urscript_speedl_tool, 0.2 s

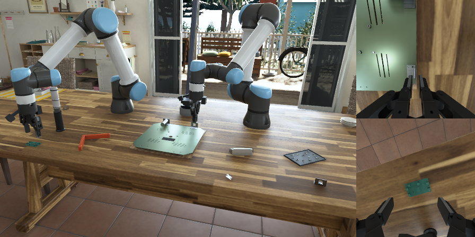R -673 516 1119, 0 100 0, -84 -1 55, 85. L 95 505 1307, -2 100 -2, 31 3 95, 13. Camera 1338, 0 37 93, 100 -1 0

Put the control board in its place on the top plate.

speedl(in_tool([0.000, 0.000, 0.000, 0.00, 0.00, 0.00]), a=5) # right
rq_move(0) # right
speedl(in_tool([0.000, 0.000, -0.011, 0.00, 0.00, 0.00]), a=5) # left
rq_move(216) # left
